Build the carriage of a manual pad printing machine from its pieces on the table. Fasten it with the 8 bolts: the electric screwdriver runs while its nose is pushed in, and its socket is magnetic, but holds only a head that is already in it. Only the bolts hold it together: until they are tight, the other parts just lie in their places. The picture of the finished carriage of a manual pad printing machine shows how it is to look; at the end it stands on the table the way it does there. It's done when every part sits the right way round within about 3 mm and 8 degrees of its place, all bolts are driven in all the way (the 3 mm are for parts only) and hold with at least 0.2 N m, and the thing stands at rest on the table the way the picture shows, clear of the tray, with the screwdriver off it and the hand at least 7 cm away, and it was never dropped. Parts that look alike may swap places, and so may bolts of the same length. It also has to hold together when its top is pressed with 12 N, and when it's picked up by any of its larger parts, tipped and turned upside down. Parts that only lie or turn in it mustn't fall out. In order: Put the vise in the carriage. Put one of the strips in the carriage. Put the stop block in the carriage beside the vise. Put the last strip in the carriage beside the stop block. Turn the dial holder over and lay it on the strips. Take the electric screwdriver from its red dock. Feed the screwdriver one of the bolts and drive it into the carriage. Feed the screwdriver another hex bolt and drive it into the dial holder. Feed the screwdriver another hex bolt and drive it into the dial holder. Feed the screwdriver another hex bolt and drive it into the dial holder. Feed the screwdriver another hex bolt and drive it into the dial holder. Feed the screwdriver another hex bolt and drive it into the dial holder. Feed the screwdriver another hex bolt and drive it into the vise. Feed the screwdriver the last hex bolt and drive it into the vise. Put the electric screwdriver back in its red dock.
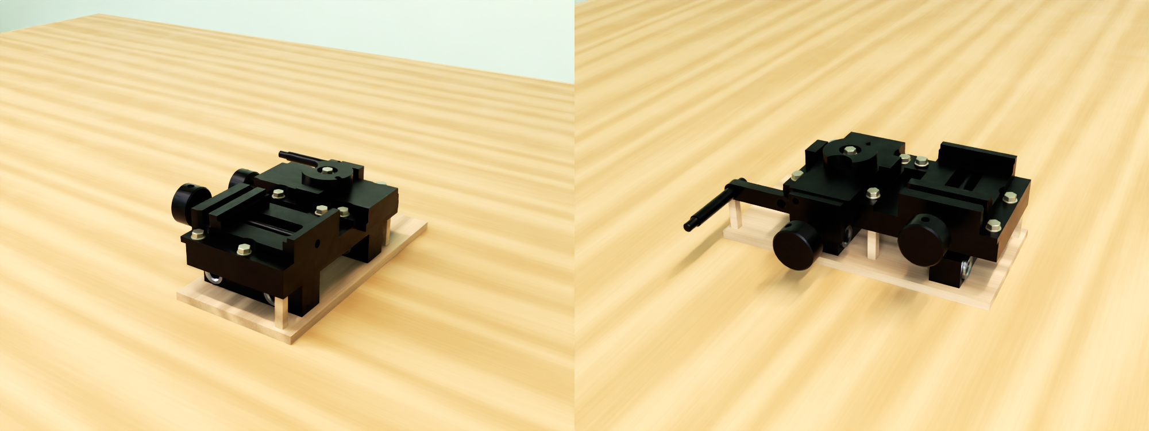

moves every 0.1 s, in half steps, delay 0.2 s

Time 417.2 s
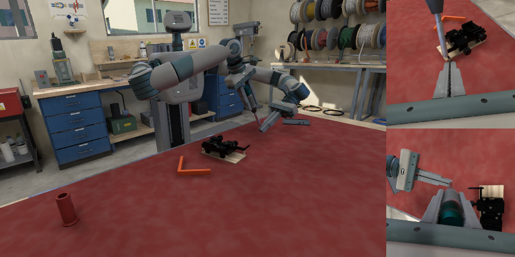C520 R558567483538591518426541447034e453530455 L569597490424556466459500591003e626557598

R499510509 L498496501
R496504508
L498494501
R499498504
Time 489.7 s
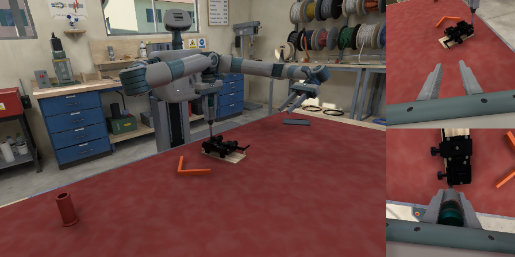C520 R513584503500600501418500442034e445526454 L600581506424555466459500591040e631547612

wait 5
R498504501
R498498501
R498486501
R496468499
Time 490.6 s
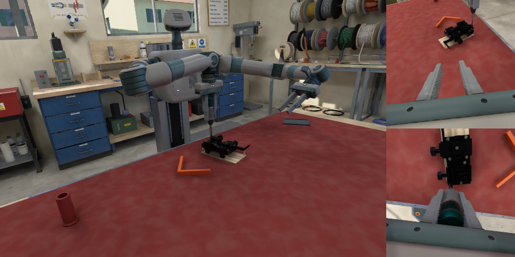C520 R513584503499600501418500443034e445526454 L600581506424555466459500591040e631547612

R492450495
R475436479500504500500
R455436459500508500500
R433454437500514500500
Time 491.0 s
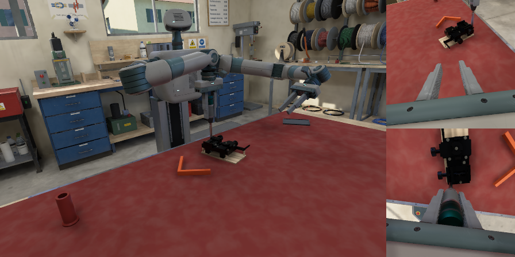C520 R513580502499600501418500443034e445524454 L601581506424555466459500591040e631547612

R416470422500518500500e381490494
R409482414500520500500
R408486410500522500500
R408486410498522501500
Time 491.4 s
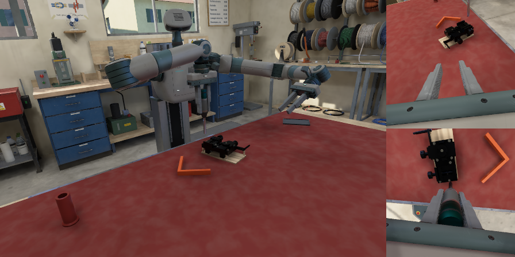C520 R504572494499600501414500449034e431520453 L600581506424555465459500591040e631547612

R406486411498522501500
R406486411498522501500e384502521
R406486411500522500500
R406488411498522501500
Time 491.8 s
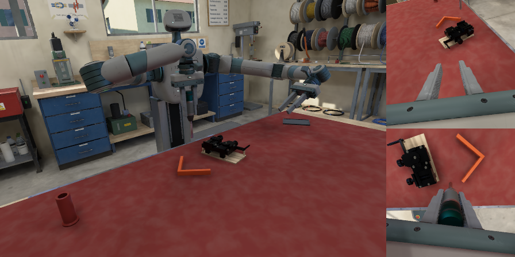C520 R491570480500600501409500458034e409521454 L600581506424555466459500591040e631547612

R406490411498522501500
R409486412498522501500
R409484412498522501500
R409484412498522501500
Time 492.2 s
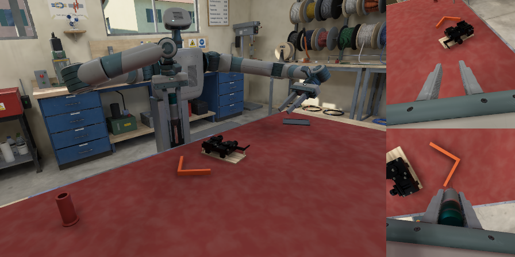C520 R473568463500600501404500472034e391521459 L600581506424555466459500591040e631546612

R411486411498522501500
R411486411500524500500
R409488414501524502500
R409488412499522503500
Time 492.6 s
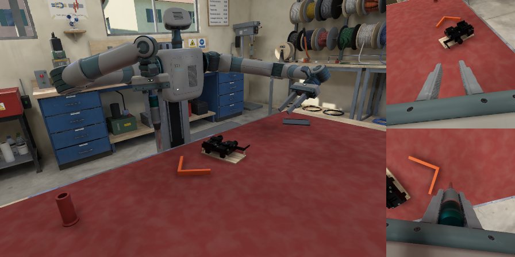C520 R458566448500600501401501484034e378522465 L600581506424555466459500591040e631546612

R411488411498522501500
R411486411498522501500
R408486410498522501500
R409486412498522501500
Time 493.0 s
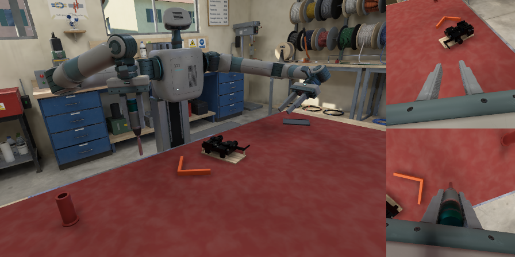C520 R443565433500600502400500497034e370523469 L600581506424555466459500591040e631546612

R411486411496522501500e493492505
R411486413496522501500 Le501508496
R411486413496522501500e509488495
R411488413498522501500
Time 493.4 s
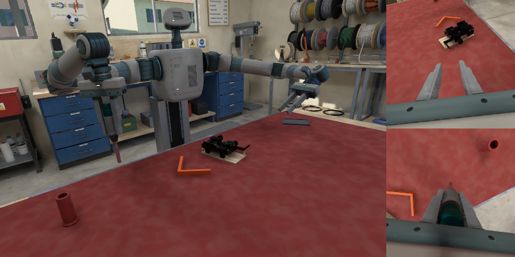C520 R427563418501600502401501510034e367523472 L600581506424555466459500591040e631546612

R412486410498518501500
R411490413498514501500
R414498414
R423518423497504503500
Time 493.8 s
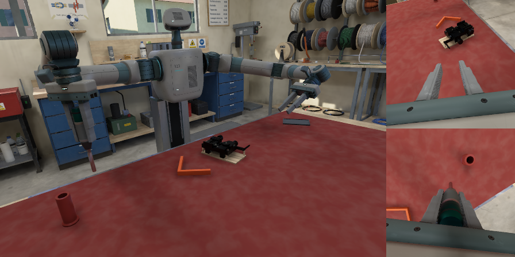C520 R414562405501600502402501521034e368521471 L600581506424555466459500591040e631546612

R436540436497502503500
R462566459
R481582481
R494586496
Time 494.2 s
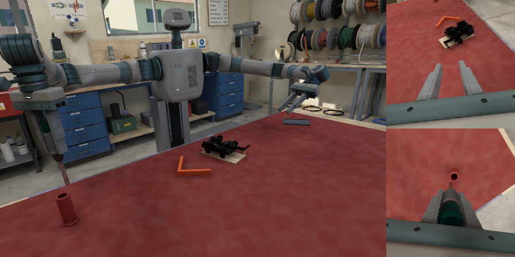C520 R398565390501600502404501526034e374521468 L600581506424555466459500591040e631546612

R499578503
R501558504
R503538503
R503518503
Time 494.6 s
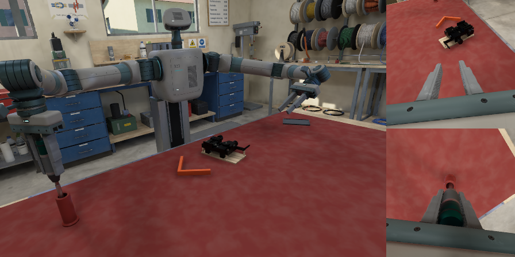C520 R395579387500600501404500526034e373525468 L600581506424555466459500591040e631546612

hold
hold
R501496502
hold
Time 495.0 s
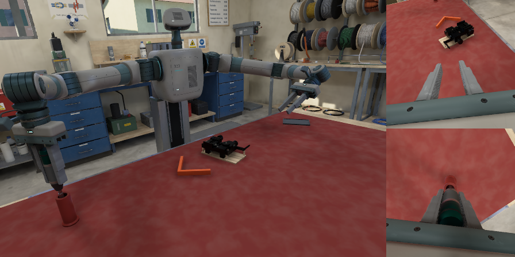C520 R396585387500600501404500526034e372527468 L600581506424555466459500591040e631546612

hold
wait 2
R501498504
R501504504
R501514504
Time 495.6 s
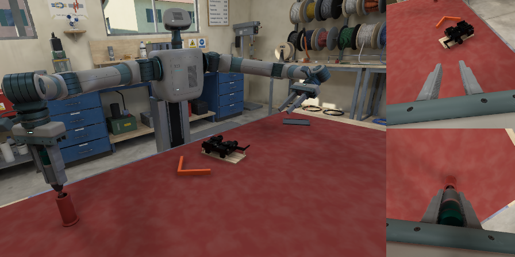C520 R396585387500600501404500526034e372528468 L600581506424555466459500591040e631546612

R503524503
R504528505
R504526505
R501520504
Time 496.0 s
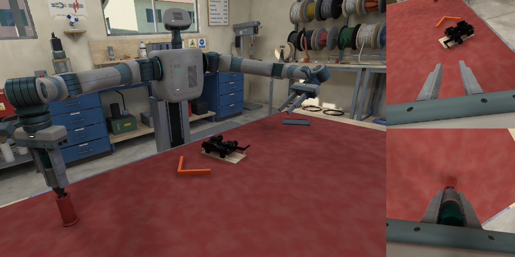C520 R396589387500600501404500526034e372528468 L600581506424555466459500591040e631546612

R499516503
R499510504
hold
hold
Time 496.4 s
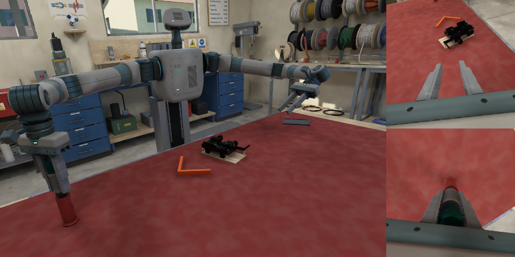C520 R396593388501600501404500526034e372530469 L600581506424555466459500591040e631546612

R500500500
hold
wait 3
R500502500498500501528
hold
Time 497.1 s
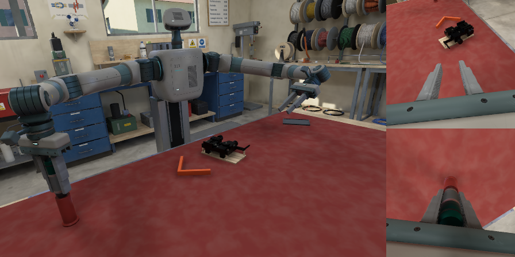C520 R396593388500600501404500526034e372530469 L600581506424555466459500591040e631546612

hold
hold
R499494504
R501486504
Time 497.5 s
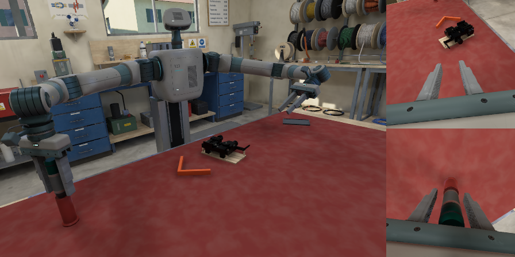C520 R396594387500600501404500526062e372531469 L600581506424555466459500591040e631546612

R501474502500500500507
R501448502
R499422504500500500512
R499400504
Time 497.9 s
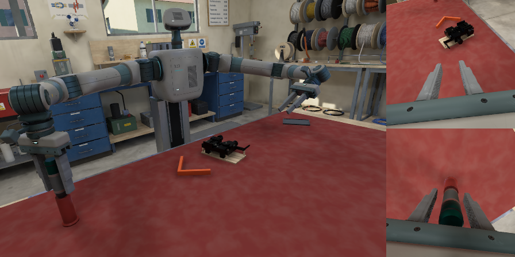C520 R396593387500600501404500526062e371530469 L600581506424555466459500591040e631546612

R501386504500500500517
R501384504
R503388503
R501408504
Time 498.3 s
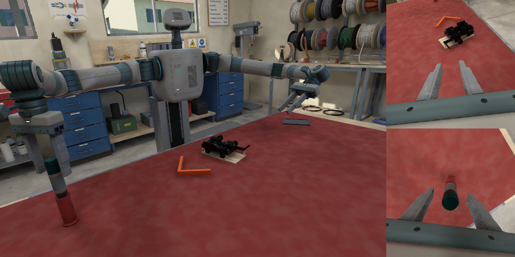C520 R396576387501600501404500526079e373526468 L600581506424555466459500591040e631546612

R501432504e524466489
R499460504
R499480503500500500504
R499492503
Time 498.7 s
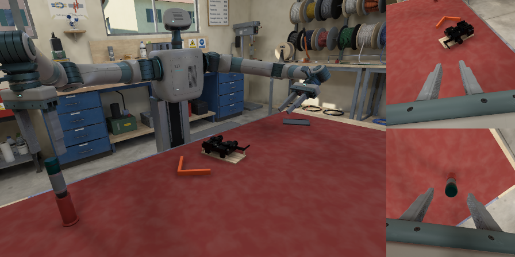C520 R396562387501600501404500526079e376519466 L600581506424555466459500591040e631546612

hold
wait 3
R501498504500500500503
hold
R501498504500500500496
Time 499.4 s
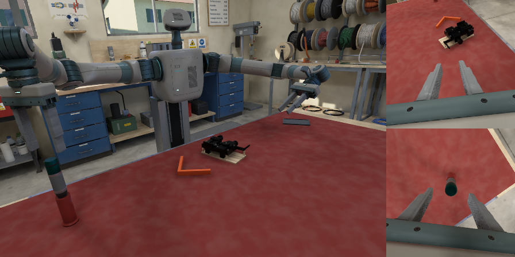C520 R396560387501600501404500526083e376518466 L600581506424555466459500591040e631546612

hold
hold
R499496503
hold
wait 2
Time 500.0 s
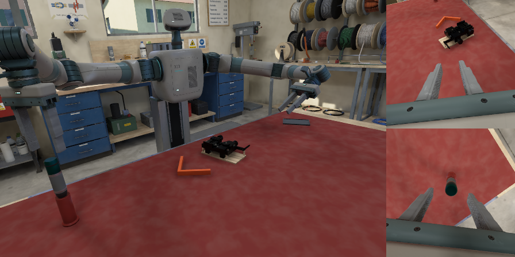C520 R396560387501600501404500526080e376518466 L600581506424555466459500591040e631546612

hold
hold
hold
hold
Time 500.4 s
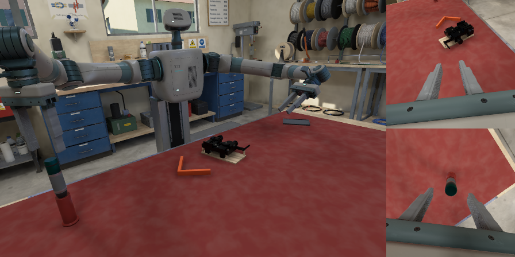C520 R396560387501600501404500526080e376518466 L600581506424555466459500591040e631546612

hold
hold
hold
hold
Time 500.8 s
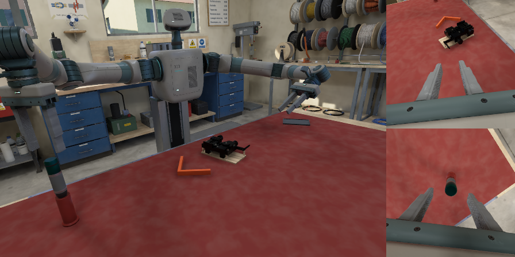C520 R396560387501600501404500526080e376518466 L600581506424555466459500591040e631546612

done
